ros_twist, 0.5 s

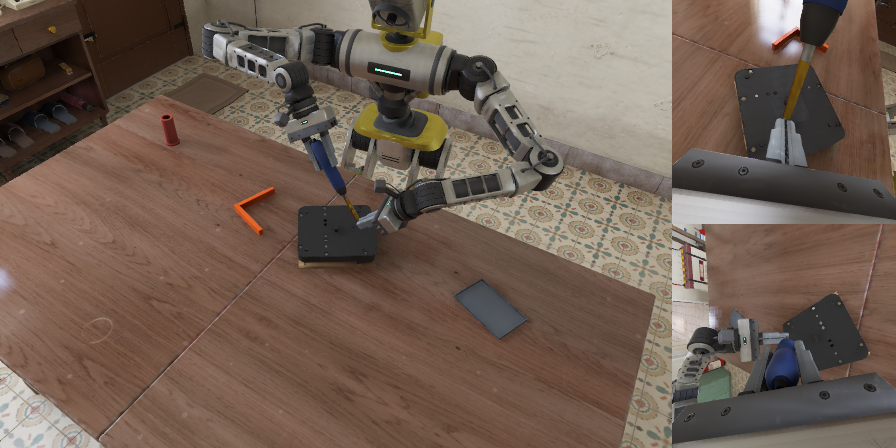R 442 -31 1021, 25 52 -82, 18 -86 -49, 30. L 438 70 863, -1 -73 -69, -100 0 1, 2. Base. Camera 1298 362 1748, -66 -28 -70, -40 92 1

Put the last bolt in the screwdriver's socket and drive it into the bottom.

right_twist: {linear: {x: 0.000, y: 0.000, z: 0.000}, angular: {x: 0.00, y: 0.00, z: 0.00}}
right_gripper: {position: 0.000}
left_twist: {linear: {x: -0.002, y: -0.011, z: 0.018}, angular: {x: 0.00, y: 0.00, z: 0.00}}
left_gripper: {position: 0.000}
cmd_vel: {linear: {x: 0.000, y: 0.000}, angular: {z: 0.000}}
